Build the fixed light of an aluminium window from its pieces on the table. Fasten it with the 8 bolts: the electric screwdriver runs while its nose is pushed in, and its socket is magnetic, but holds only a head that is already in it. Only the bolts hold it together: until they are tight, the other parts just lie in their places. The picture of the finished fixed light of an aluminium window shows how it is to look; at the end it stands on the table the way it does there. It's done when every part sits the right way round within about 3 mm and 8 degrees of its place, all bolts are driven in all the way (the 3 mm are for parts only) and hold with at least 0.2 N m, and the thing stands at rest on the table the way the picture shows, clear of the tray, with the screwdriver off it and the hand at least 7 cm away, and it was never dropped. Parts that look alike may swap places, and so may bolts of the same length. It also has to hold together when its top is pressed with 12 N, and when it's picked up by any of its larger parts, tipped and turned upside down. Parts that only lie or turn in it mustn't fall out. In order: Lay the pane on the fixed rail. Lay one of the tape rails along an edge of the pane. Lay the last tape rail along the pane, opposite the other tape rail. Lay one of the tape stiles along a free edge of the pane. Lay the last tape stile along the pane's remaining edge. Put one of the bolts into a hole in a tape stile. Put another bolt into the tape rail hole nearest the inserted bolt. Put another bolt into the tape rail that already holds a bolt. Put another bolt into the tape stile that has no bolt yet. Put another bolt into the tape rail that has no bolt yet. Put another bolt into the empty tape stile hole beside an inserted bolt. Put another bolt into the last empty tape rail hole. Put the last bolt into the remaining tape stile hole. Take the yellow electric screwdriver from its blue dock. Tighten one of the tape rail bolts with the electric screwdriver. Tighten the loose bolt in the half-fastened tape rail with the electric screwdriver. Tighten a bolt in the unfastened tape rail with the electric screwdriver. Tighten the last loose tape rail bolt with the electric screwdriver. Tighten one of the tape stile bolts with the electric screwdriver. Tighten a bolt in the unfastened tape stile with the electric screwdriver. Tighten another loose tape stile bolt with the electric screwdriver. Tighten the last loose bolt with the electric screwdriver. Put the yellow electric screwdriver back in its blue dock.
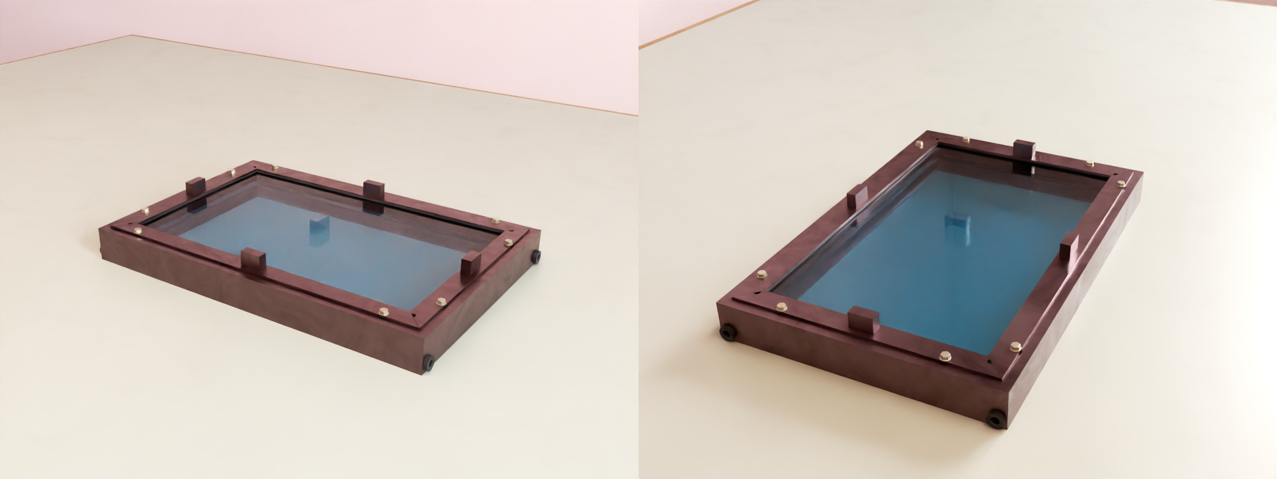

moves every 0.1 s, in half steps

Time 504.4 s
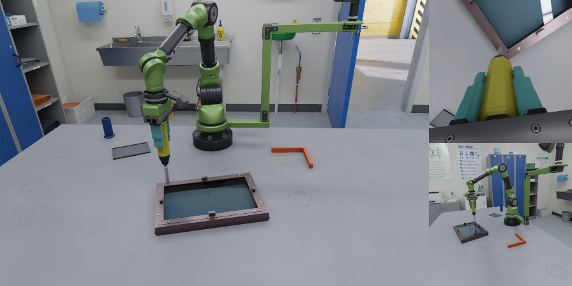C527 R458600456500600499474499403034e491515521

R500508500
hold
hold
hold
hold
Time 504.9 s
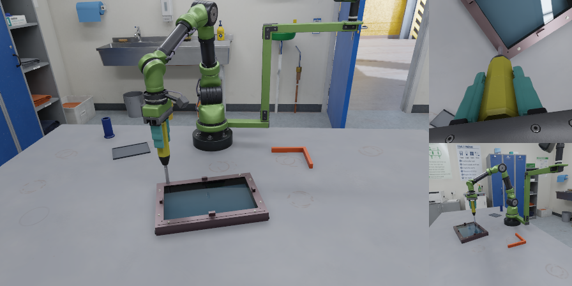C527 R458601456500600500474500403034e491515520

hold
hold
hold
hold
hold
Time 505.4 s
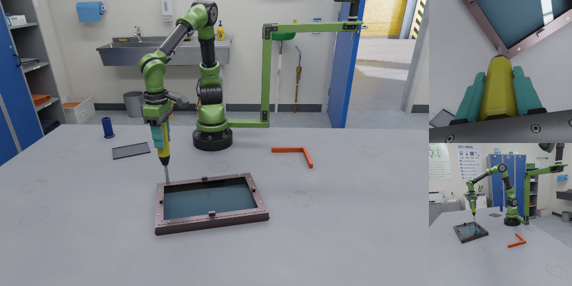C527 R458601456500600500475500403034e492515520

hold
hold
hold
hold
hold
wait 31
